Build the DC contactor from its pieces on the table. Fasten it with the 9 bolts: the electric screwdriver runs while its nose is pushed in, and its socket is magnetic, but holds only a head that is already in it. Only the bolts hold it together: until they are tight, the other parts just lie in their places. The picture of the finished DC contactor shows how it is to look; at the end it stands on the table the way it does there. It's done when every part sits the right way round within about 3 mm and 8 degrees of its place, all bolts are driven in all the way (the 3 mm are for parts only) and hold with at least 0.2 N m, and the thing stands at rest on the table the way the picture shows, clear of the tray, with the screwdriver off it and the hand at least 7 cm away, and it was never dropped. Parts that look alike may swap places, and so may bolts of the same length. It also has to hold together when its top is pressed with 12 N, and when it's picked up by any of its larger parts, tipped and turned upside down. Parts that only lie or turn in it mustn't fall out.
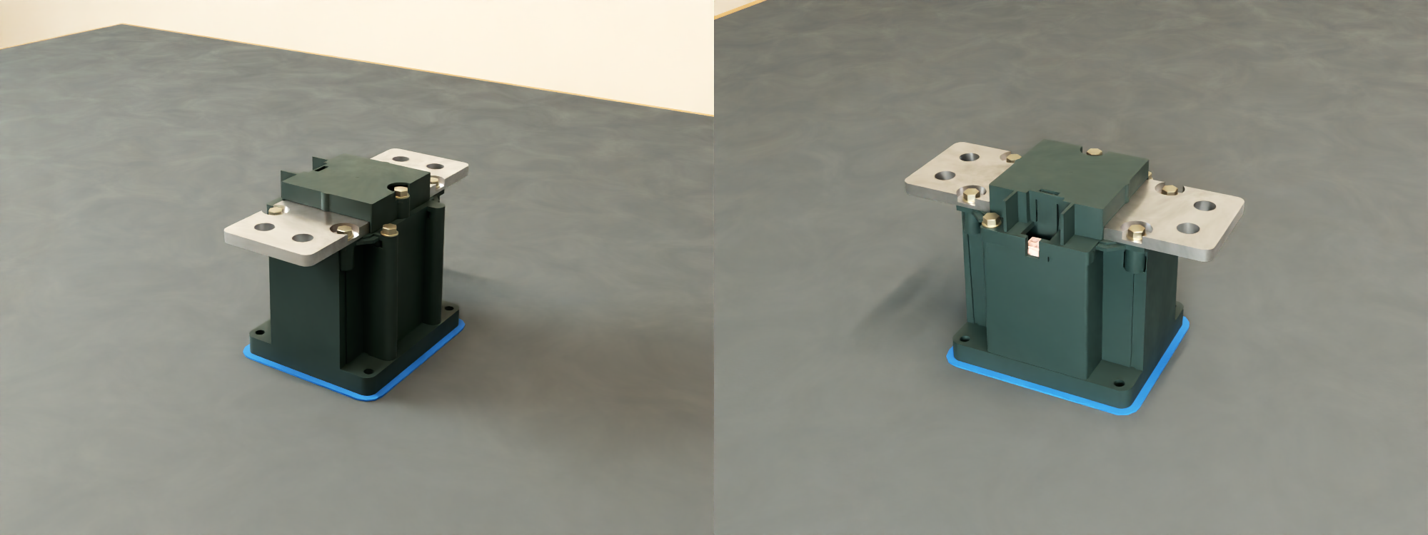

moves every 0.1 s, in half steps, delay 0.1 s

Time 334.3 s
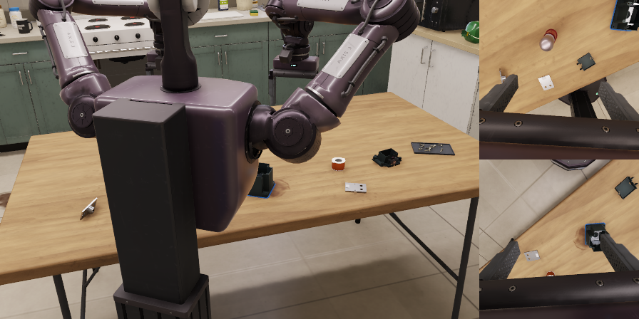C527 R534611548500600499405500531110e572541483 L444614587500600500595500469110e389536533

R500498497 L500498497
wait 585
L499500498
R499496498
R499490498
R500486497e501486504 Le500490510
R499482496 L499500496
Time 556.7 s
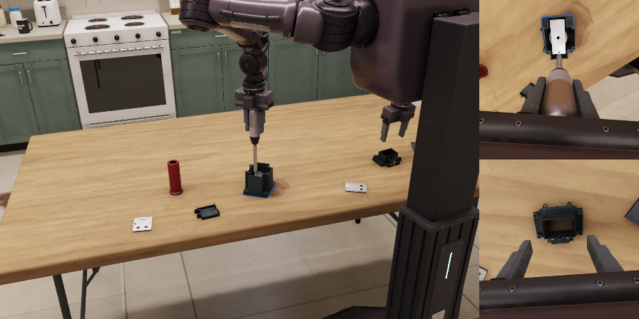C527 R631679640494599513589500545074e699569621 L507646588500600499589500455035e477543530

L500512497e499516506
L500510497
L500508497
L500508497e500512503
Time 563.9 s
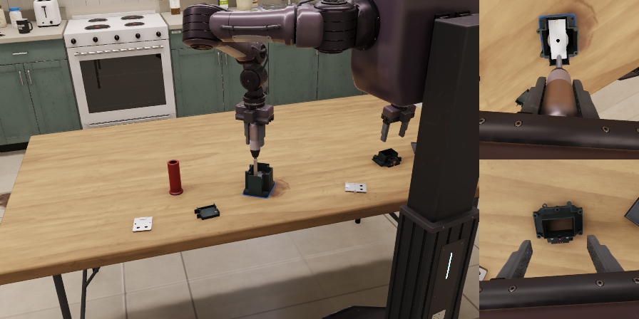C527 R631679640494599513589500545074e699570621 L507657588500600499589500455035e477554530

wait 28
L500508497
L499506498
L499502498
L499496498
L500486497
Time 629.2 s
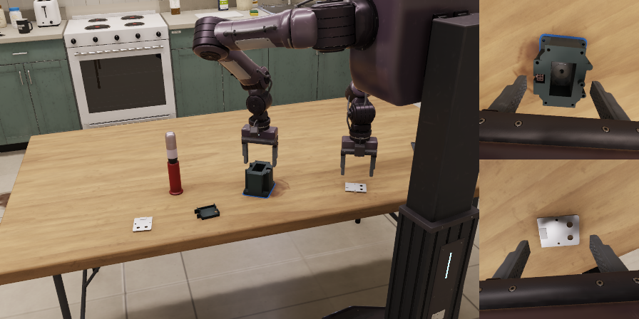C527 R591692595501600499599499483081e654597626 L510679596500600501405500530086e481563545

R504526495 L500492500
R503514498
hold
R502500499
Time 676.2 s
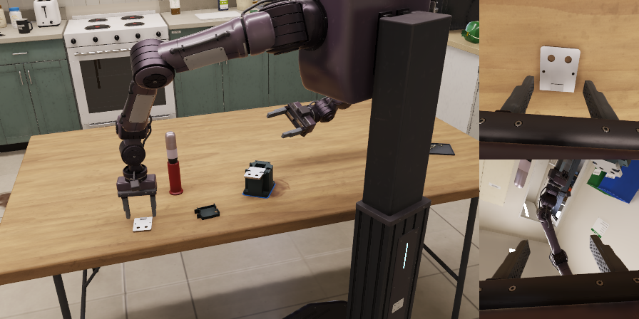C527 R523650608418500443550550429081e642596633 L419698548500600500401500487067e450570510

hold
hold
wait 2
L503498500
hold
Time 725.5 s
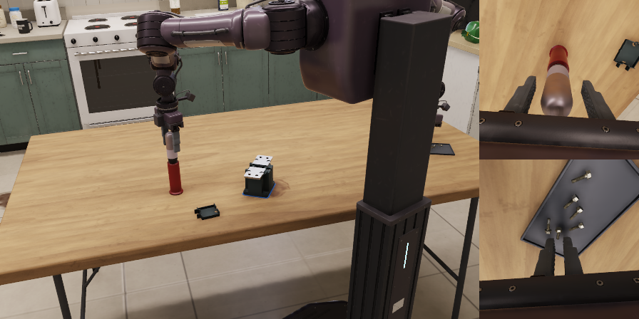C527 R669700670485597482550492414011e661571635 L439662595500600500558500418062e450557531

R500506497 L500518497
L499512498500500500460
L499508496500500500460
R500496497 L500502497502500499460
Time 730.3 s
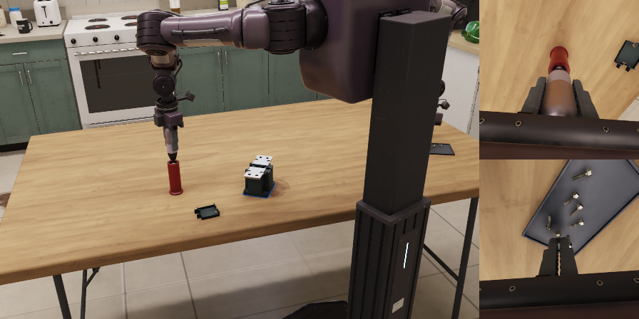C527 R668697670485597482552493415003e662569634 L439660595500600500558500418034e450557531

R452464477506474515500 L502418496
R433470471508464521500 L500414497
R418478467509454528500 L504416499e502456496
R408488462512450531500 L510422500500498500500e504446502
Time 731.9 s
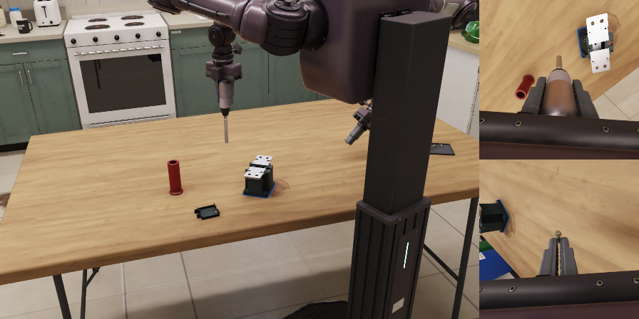C527 R589683641433572481558566548003e667564632 L486629609500600500582500443034e456534544

R402486461540462533500 L594498527502480499500e546482566
R400484462543464533500 L595500528500480497500
R402484461545468532500 L593500525500480500500
R401482459546470531500 L588498521500480500500e548508559
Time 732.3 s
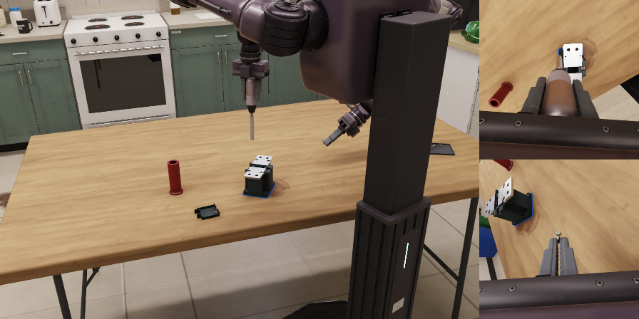C527 R567680633422560481523556580003e659569637 L507630616500600499590500457034e465533558

R403480458546470531500 L579496518502482499500
R404482457547472533500 L565498516502486499500e545492540
R408484462545476530500 L546500510500490500500e541484530
R413486466539480524500 L526500506
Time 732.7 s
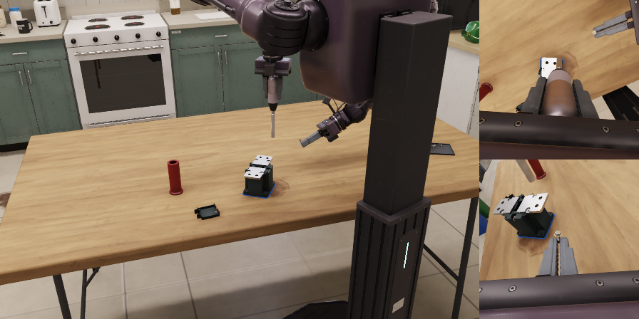C527 R545676625413546482493525597003e648578641 L524630620500600500595500469034e476534569

R423490473531486520500 L513500501502498499500
R436492479522492514500
R454496486513494508500 L500496497500500500500
R473500489507496503500e472508505
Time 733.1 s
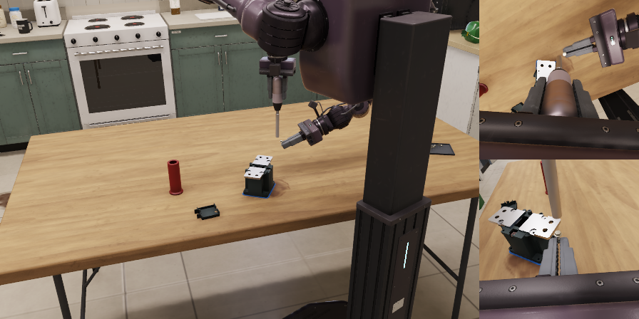C527 R529674620409538482482502598003e637586643 L526631621500600500596500471034e478533571

R488500494
hold
hold
hold
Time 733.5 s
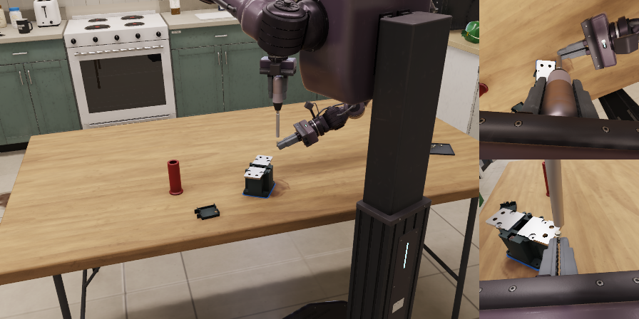C527 R527675620409538482481500598003e634587643 L527630621500600500596500470034e479533571

hold
hold
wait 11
L499498496
L499502496
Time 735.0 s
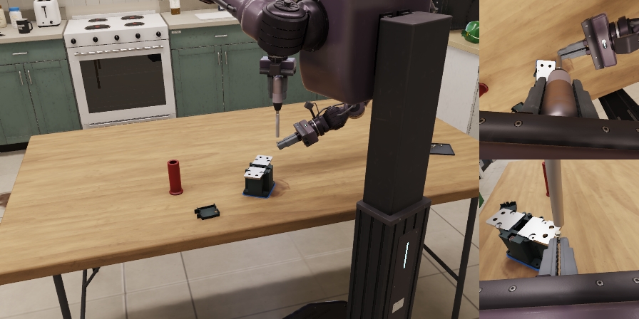C527 R526675620409538482481501598003e634587643 L527630621500600500596500470034e479533571

L498506494
L498508494
L498508494
L498508494
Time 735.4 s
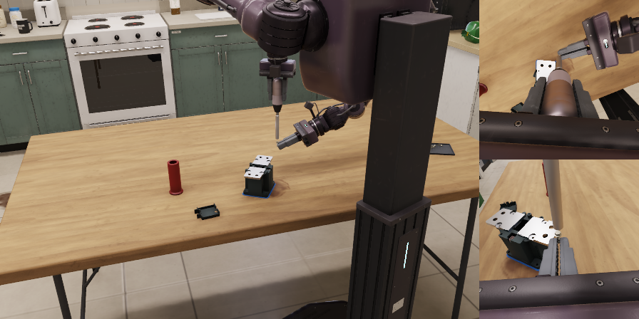C527 R526675620409538482481501598003e634587643 L526632621500600500596500470034e479534571

L499504496
L499502496
R500498497
hold
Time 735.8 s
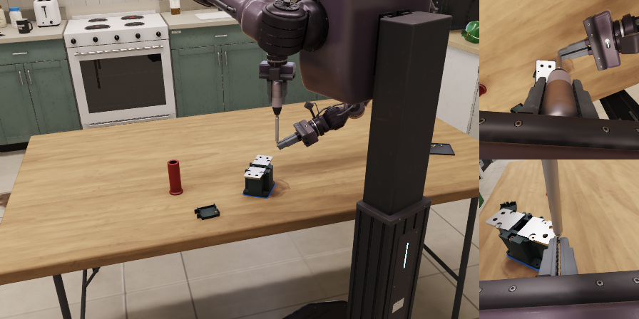C527 R526674620409538482481501598003e634587643 L526634620500600500596500470034e478535572

L499498498
hold
L499498496
hold
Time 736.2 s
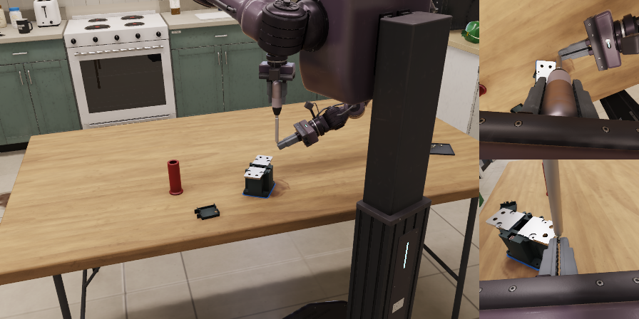C527 R527675620409538482481501598003e634587643 L526634620500600500596500470034e478535572

L502498496
hold
hold
L499498498
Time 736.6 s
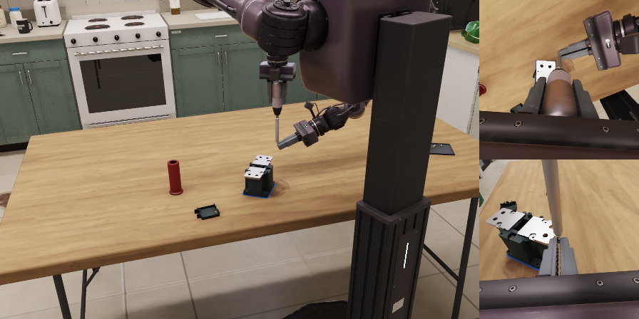C527 R527675620409538482481501598003e634587643 L526634620500600500596500470034e479535572

L500498500
L499498498500514500500
L499500496500530500500
L499500496500536500500e507488503
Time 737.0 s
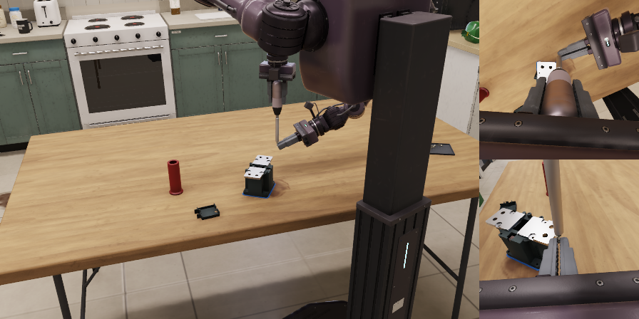C527 R527675620409538482481501598003e634587643 L526634621500600499593500463034e479535572

L501500494500538500500
L501498494501538502500
L499500496501538502500
L498500497500536500500
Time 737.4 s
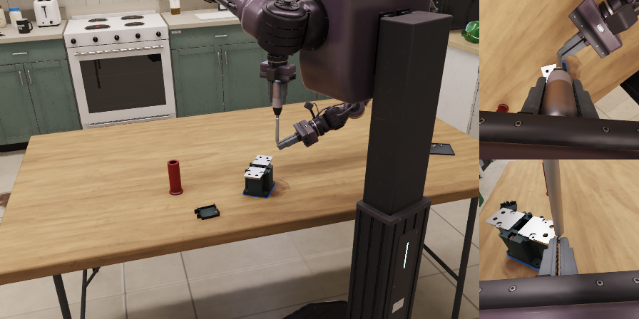C527 R527675620410539482480501598003e634587643 L526634620500600500578500438034e480532572

L498500497500536500500
L499500496500538500500e511486502
L499500496500538500500
L499500496500536500500
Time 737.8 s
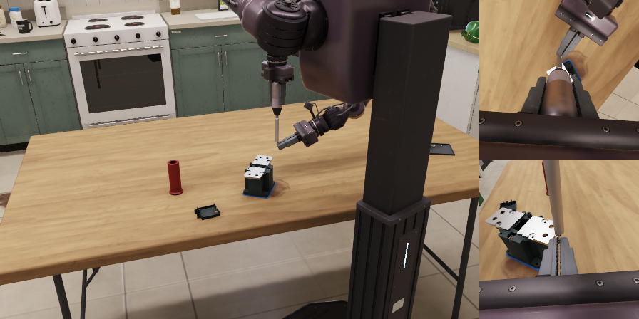C527 R526675620410539482481501598003e634587643 L526635620500600500557500418034e481530572

L499500496501536502500
L499500496501538502500
L499500496500538500500
L499500496500536500500
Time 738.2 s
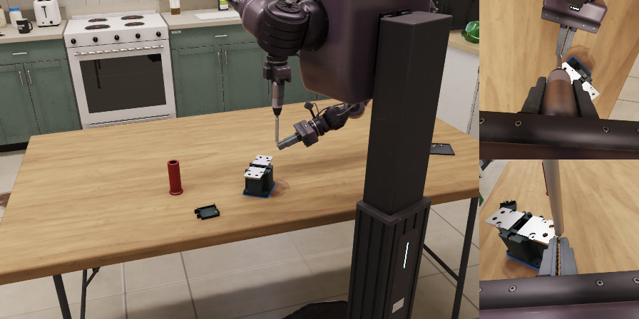C527 R527675620410539482481501598003e634587643 L526634620500600500531500405034e482528572

L499500496500536500500e512488504
L499500496500538500500
L501500494501536502500
L501500494501522502500
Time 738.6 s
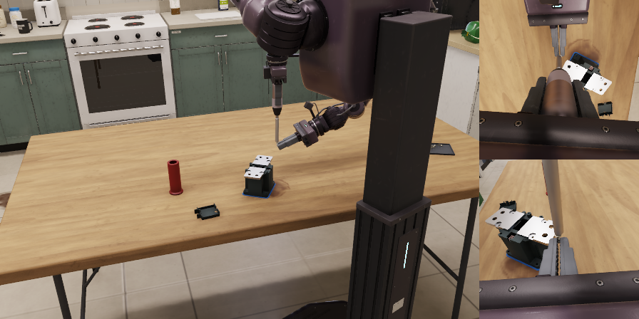C527 R527675620410539482481501598003e634587643 L526634620500600500503500400034e484525572

L499500496500508500500
hold
hold
hold
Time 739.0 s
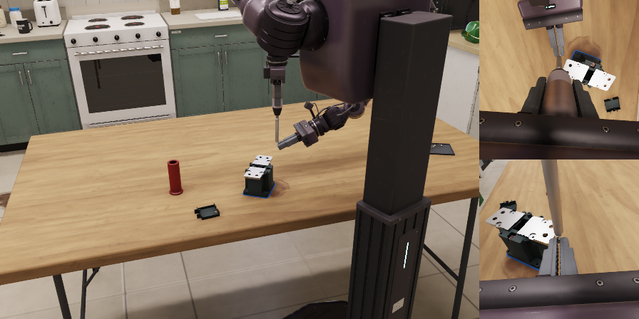C527 R526675620410539482481501598003e634587643 L526634620500600500496500400034e484524572

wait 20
L500498497
L500492497
L500490497
L501494494
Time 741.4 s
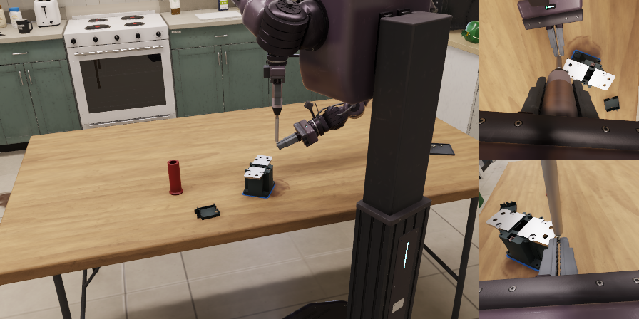C527 R526674620409538482481500598003e634587643 L526634620500600500496500400034e484524572

hold
L499498496
L498498497
hold
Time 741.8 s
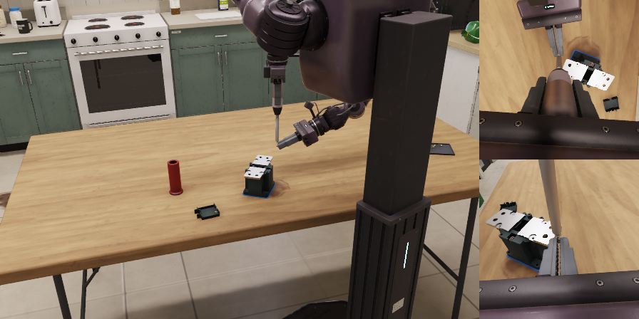C527 R526674620409538482481501598003e634587643 L526634619500600500496500400034e484524571

hold
hold
L500498497
L502498499
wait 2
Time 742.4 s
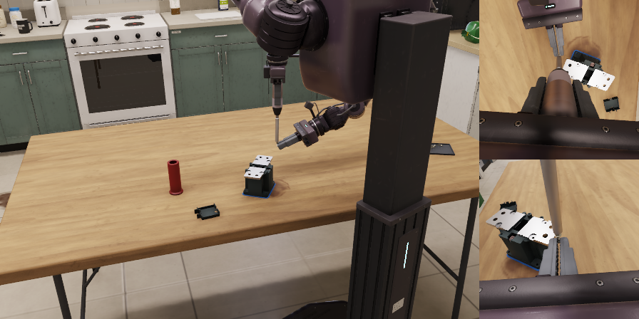C527 R527674620409538482481501598003e634587643 L526634620500600500496500400034e484524571

L500496497
hold
L499498496500492500500
L499498496500476500500
L499496496500464500500
L500496497500462500500
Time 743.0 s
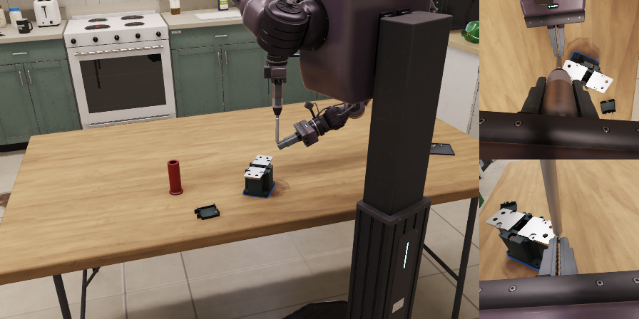C527 R527674620409538482481501598003e634587643 L526634620500600500505500400034e484525572

L502498499500464500500e500508503
L500498497500464500500
L500498497500462500500
L499498496500462500500
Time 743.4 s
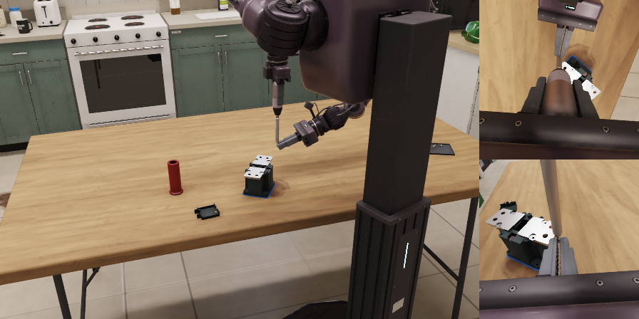C527 R527674620409538482481501598003e634587643 L526634620500600500533500406034e483527572

L498498497500462500500
L499498498500462500500
L500498497500464500500
L500498497500464500500e500508503
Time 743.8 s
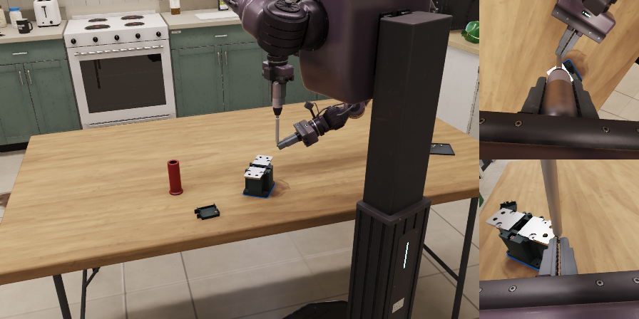C527 R527675620409538482481501598003e634587643 L526634620500600500560500420034e481530572

L500498497500464500500
L502498496500464500500
L499498496500462500500
L499498496500462500500
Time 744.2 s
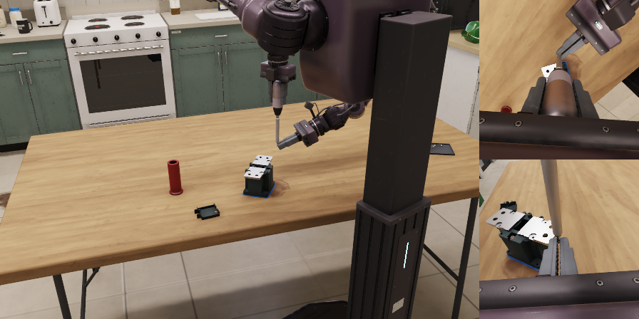C527 R527675620409538482480501598003e634587643 L527634620500600499580500439034e480532572

L500498497502464499500
L500498497500464500500
L500498497500472500500
R500500497500502500500 L500498497500486500500
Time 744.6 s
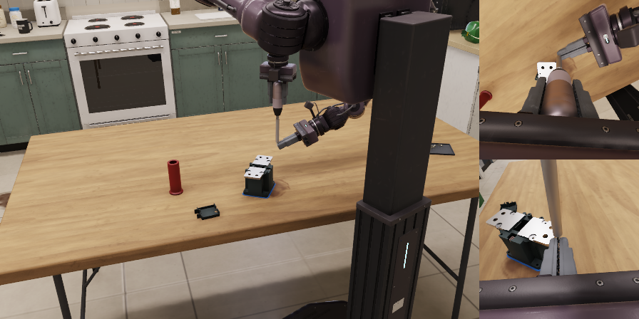C527 R526674620409538482480500598001e634587643 L526635620500600500594500465034e479535572

Le503496500
hold
hold
hold
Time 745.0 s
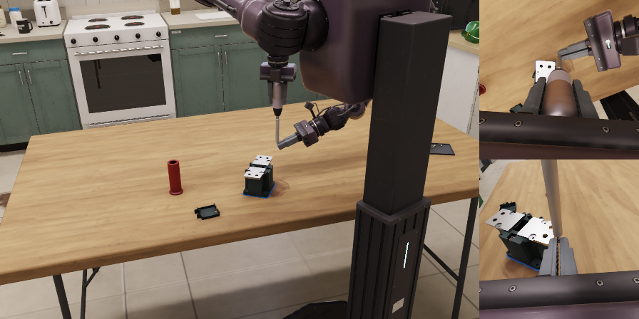C527 R527674620409538482481501598002e634587643 L527635620499600499596500471034e479535572

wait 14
R499498498500500500515
R499498498500500500511
hold
L499496496
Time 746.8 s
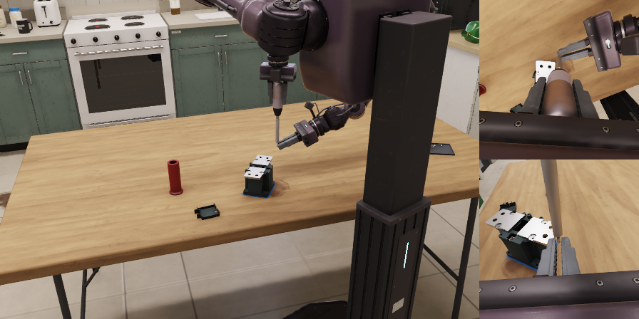C527 R527674620409538482481501598013e634587643 L527635620499600499596500471034e479535572

L499496496
hold
hold
hold
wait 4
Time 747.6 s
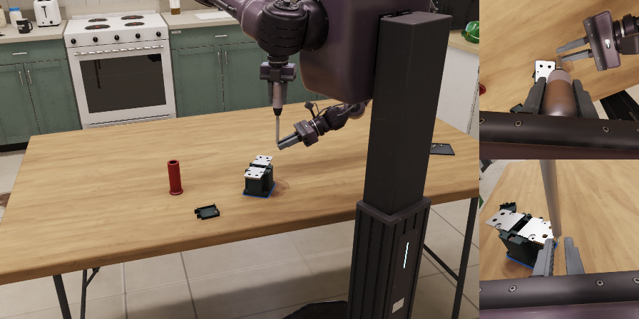C527 R526674620409538482481501598014e634587643 L527635620500600499596500471034e479535572

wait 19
R502500496
R508500497
R517502500
R529504504499500498500
R546504510491504494497
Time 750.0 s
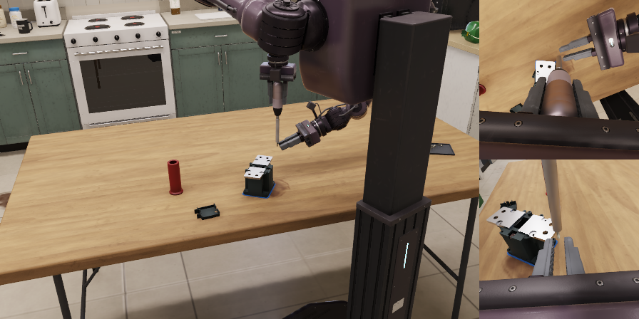C527 R529675620409538482481501598014e635587643 L526635620500600499596500471034e479535572

R562504515482512488507
R576506522470520482500 L499496496
R586508525458526475500 L495496493
R589508526452532470500 L485496489
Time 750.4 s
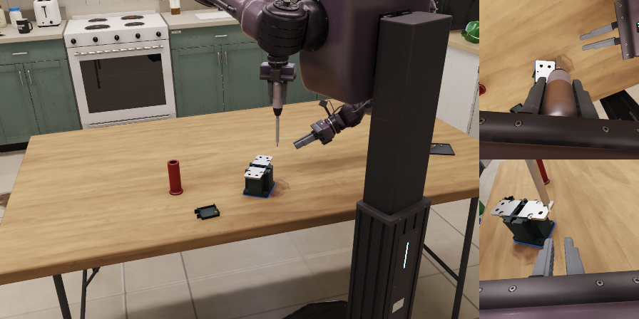C527 R544676625412545485494520598013e645582641 L526635620500600499596500471034e479535572

R590508527447538466500 L475496481
R589508530444544466500 L466496475
R592508534447548466500e545454481 L458496471502500499500
R593508532450550467500 L455496468
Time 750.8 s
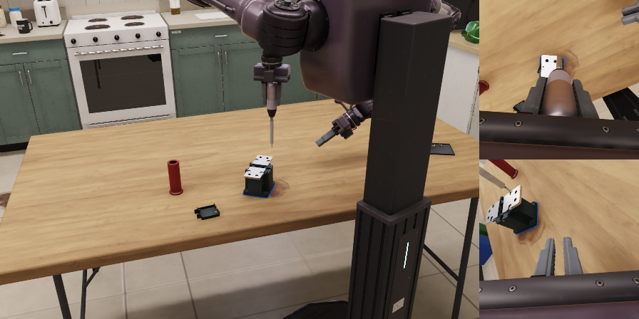C527 R565679631421560489532555577011e658572637 L520635616500600500596500471034e475535568

R593510532451552468500 L454498466
R591512532452556470500 L455500468
R593514532455558470500 L458498471e476494466
R596516533459560470500 L462500473
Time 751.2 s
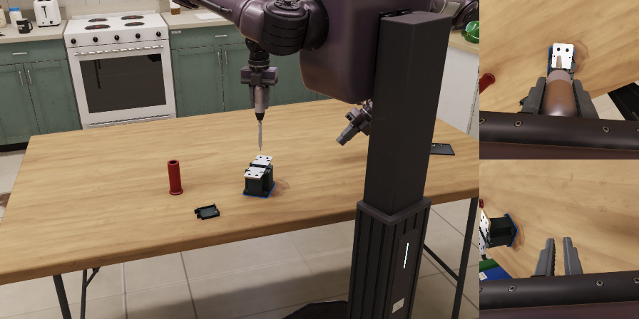C527 R586681639434575494570564532011e667563631 L510635610500600500596500471034e466534560

R593512532462564470500 L467506474
R592510531463566472500 L476510480
R593510528467566474500 L484514487
R597510527472568473500 L489512491
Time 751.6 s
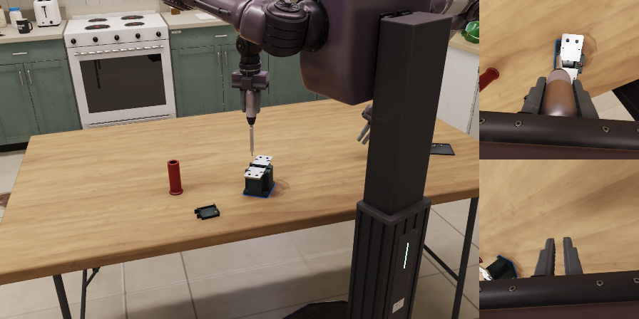C527 R607684646450586499584549475011e673558625 L504637606500600500596500471034e462534554

R598508529474572477500 L495508493
R601506529477574477500 L499504496
R602506527481572477500
R599508526485574479500
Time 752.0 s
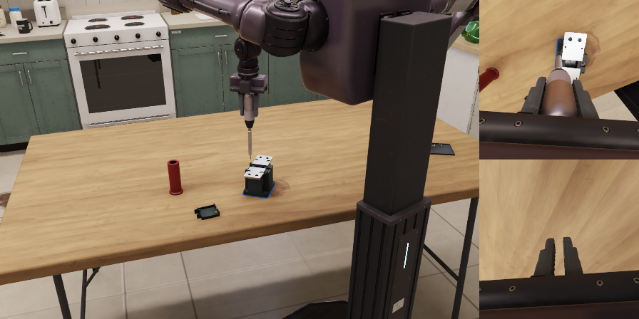C527 R629686653467594504562525426011e676554621 L503639605500600500596500471034e461536553

R599506526488576479500
R597506527491576480500
R594508534495576482500
R593512535499576484500
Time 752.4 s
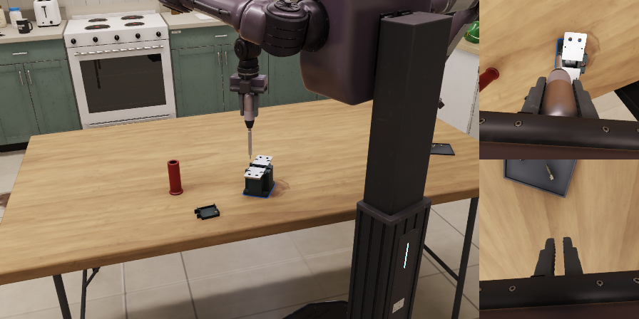C527 R652688659486599509512511401011e678553619 L503639605500600500596500471034e461536553

R591512532501572484500
R580512527502562486500
R564518519505550489500
R544524513504536492500
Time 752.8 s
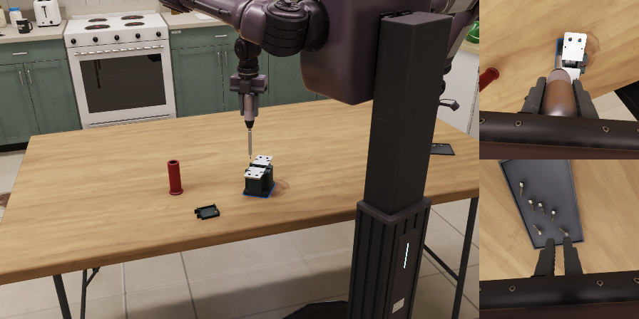C527 R671692666503599513463513408011e676555622 L503639605500600500596500471034e461536553

R523524506502520496500
R507522500500508497500
R499514498
R498506497
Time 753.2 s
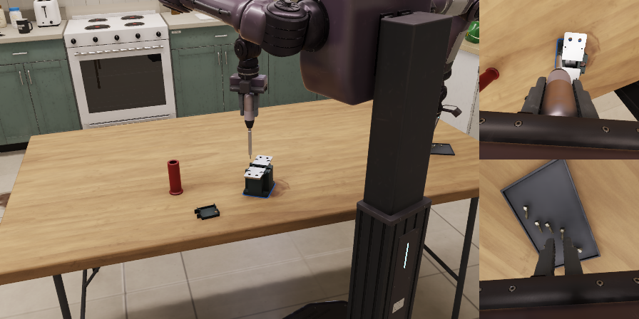C527 R675697668508599513451515414011e673559625 L503639605500600500596500471034e461536553

hold
hold
hold
R499498498
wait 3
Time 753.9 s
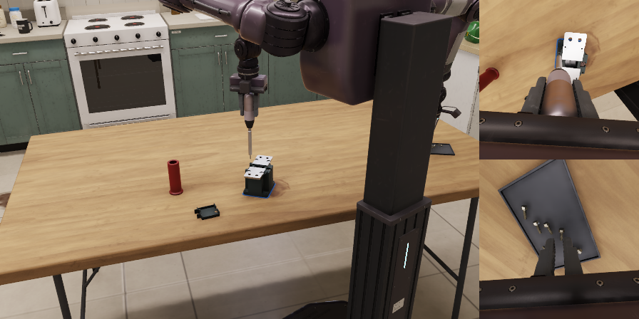C527 R675698668508599513452515414011e672560626 L503639605500600500596500471034e461536553

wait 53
R498502497 L500500497
R498508497503500500500 L502504499
R499512498 L500506500
R499512498 L499506498
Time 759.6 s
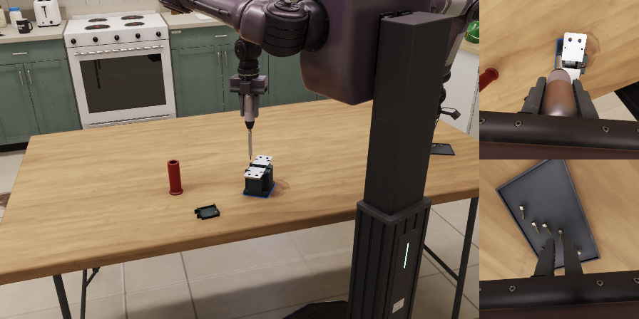C527 R675699667508599514452516414011e672561627 L503640606500600500596500471034e461536554

R497512500 L499506498
R500510497500500500489e485512513 L499506498
R500506497 L500504497
L502504496
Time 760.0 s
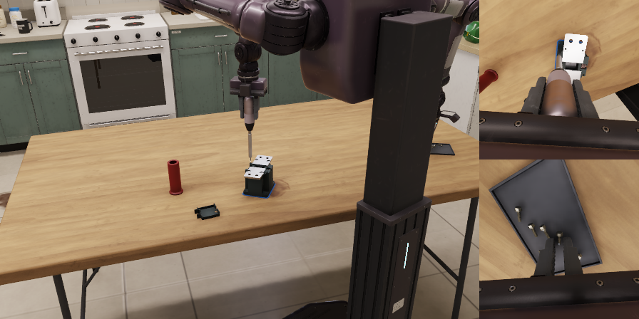C527 R675702668507599514452516414011e670563628 L503642606500600500596500471034e462537555

hold
L500498497
L500498497
L500500497
